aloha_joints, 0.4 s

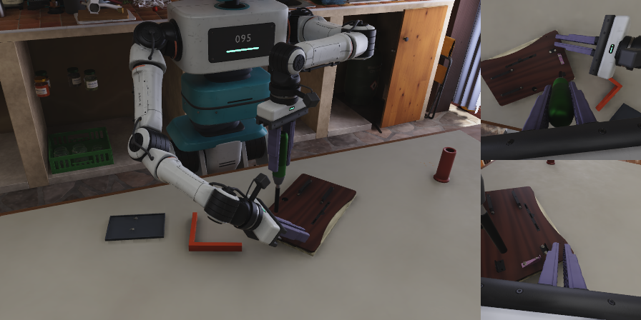R joints 47 17 -36 56 -91 77 -78, 569 -30 50, 0 81 -58, 100 0 0, 9. L joints 97 1 -88 72 -84 94 91, 475 -50 208, 1 0 -100, 34 -94 0, 32. Torso joints 338. Base. Camera 1269 -531 774, -77 37 -52, 42 91 2
[1.700, 0.019, -1.539, 1.254, -1.463, 1.641, 1.590, 0.25, 0.820, 0.292, -0.626, 0.974, -1.589, 1.339, -1.369, 0.07, 0.338, 0.000, 0.000, 0.000]

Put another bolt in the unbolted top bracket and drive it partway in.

[1.736, 0.039, -1.508, 1.354, -1.424, 1.674, 1.677, 0.00, 0.764, 0.489, -0.623, 1.290, -1.637, 1.427, -1.185, 0.08, 0.336, 0.000, 0.000, 0.000]
